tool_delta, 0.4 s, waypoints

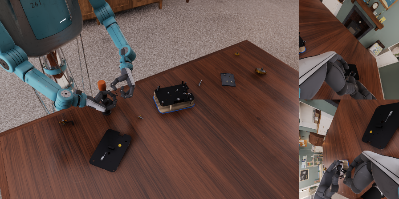R -157 769 775, 76 -12 64, 49 76 -43, 0, tips 18 39 106, 19 51 108, 6 45 63. L -145 746 759, -62 22 -75, -75 -45 49, 16, tips 17 -25 107, 17 -69 108, 6 -43 74. Base. Camera 1698, 0 72 70, 100 0 0

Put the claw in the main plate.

R500500499t501508496i501495497m500499501 L500500510500500500501t500501499i499501499m500500500 B500500500
